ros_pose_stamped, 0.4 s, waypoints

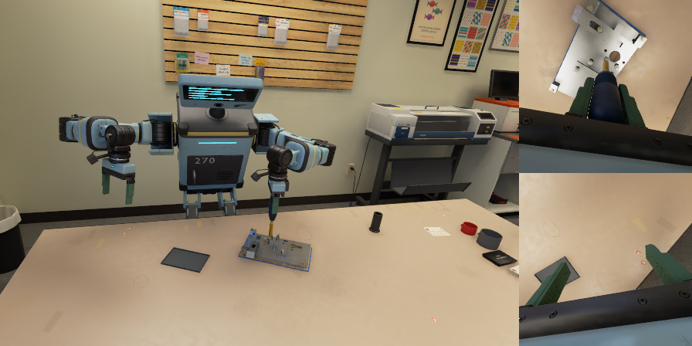R 454 -382 232, 12 -12 -98, -71 -70 0, 110. L 519 167 180, 1 -1 -100, -99 17 -1, 34. Base. Camera 1467 -184 731, -89 27 -38, 26 96 7
right_pose: {position: {x: 0.4536, y: -0.3818, z: 0.2315}, orientation: {x: 0.919, y: -0.383, z: 0.082, w: 0.033}}
right_gripper: {position: 0.1100}
left_pose: {position: {x: 0.5190, y: 0.1675, z: 0.1801}, orientation: {x: 0.645, y: -0.764, z: 0.006, w: 0.000}}
left_gripper: {position: 0.0338}
base: {forward: 0.0000, left: 0.0000, turn_left: 0.000}

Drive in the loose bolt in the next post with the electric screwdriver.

right_pose: {position: {x: 0.4535, y: -0.3819, z: 0.2316}, orientation: {x: 0.919, y: -0.383, z: 0.082, w: 0.033}}
left_pose: {position: {x: 0.5183, y: 0.1680, z: 0.1749}, orientation: {x: 0.650, y: -0.760, z: 0.005, w: 0.001}}
left_gripper: {position: 0.0001}
